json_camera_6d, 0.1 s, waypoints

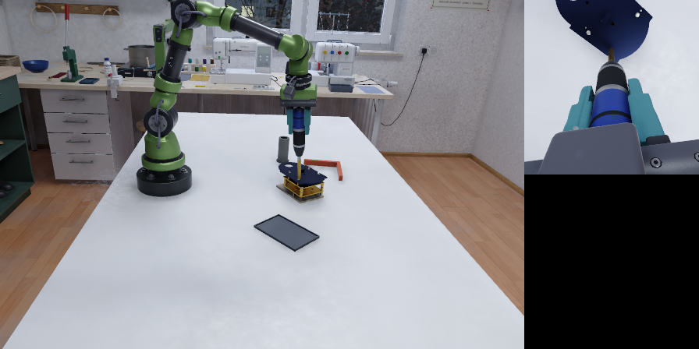R 103 -127 1142, 5 88 47, 99 3 -16, 34. Camera 571, 4 -91 -41
{"arm": {"position": [0.103, -0.127, 1.142], "rotation": [0.160, -0.475, 0.865, 0.986, 0.033, -0.164], "gripper": 0.034}}

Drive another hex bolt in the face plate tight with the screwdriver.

{"arm": {"position": [0.115, -0.134, 1.147], "rotation": [0.160, -0.420, 0.893, 0.987, 0.089, -0.135], "gripper": 0.000}}
